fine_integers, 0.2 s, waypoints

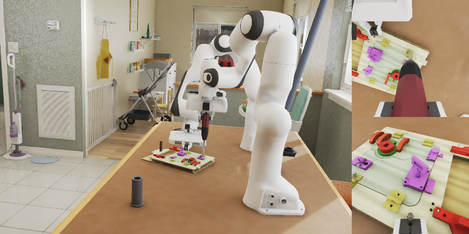R 417 -120 38, 0 86 -50, 100 0 0, 2. L 320 -56 225, 1 0 -100, -100 0 -1, 34. Camera 208 1623 590, 15 -96 -22, -99 -16 4
41748,-12010,3783,-15839,-15910,-9132,164,31964,-5552,22495,-22231,22175,-132,3417

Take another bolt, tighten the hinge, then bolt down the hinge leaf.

41748,-12009,3479,-15819,-15853,-9142,41,31917,-5469,22249,-22228,22186,-64,0
